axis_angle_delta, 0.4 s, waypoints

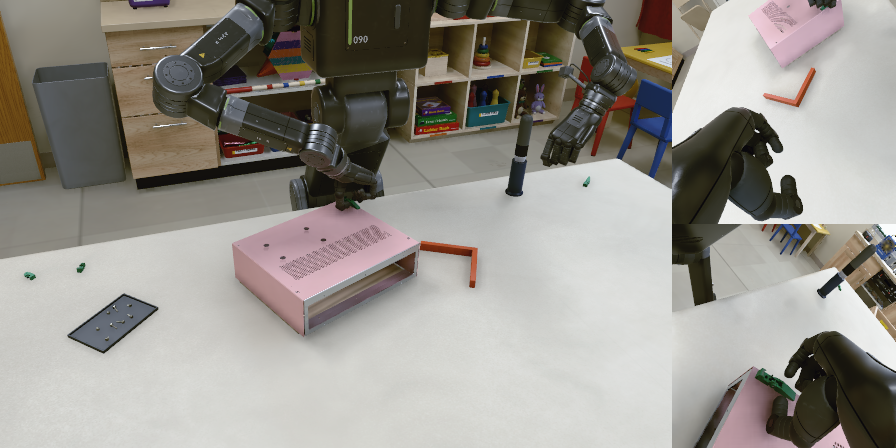R 249 -114 96, -1 4 -100, -36 93 4, 13, tips 17 27 107, 17 67 108, 6 43 74, -10 40 66, -21 39 59. L 360 339 190, -16 4 -99, -33 94 10, 17, tips 17 -24 107, 17 -68 108, 7 -44 74, -10 -40 66, -21 -39 60. Base. Camera 1395 -541 792, -81 27 -52, 32 95 0

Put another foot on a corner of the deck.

right position: 0.0 0.0 0.4; gripper: 1.3; thumb: 0.0 0.0 0.1; index: 0.0 0.0 0.0; middle: 0.0 0.0 -0.1; ring: 0.0 0.0 0.0; little: 0.0 0.0 0.0
left position: -4.0 6.1 -3.0; rotation: 0.00 0.26 -0.97 17.8; gripper: 0.0; thumb: 0.2 -1.7 -0.7; index: 0.4 1.9 -0.9; middle: 0.0 0.0 -0.3; ring: 0.0 0.0 -0.3; little: 0.0 0.0 -0.3
base: 0.0 0.0 0.0
